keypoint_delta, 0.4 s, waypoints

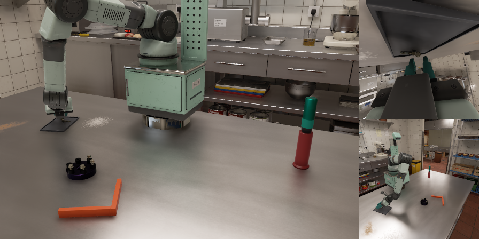R -484 444 1217, -27 57 78, -95 0 -32, 22. Camera 480, 0 36 93, 100 0 0

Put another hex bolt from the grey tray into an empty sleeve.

R499515500502501500502501501
